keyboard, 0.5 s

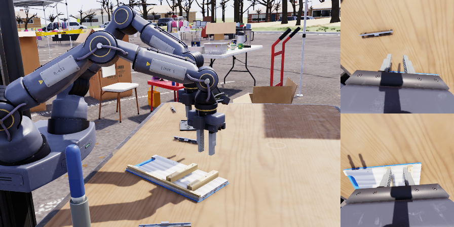R 98 389 961, 0 100 0, 72 0 -70, 32. L 75 359 1159, 2 100 1, 72 -1 -69, 32. Base. Camera 1231, -1 27 96, 100 4 0

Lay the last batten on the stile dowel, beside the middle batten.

B 0 16 0.0
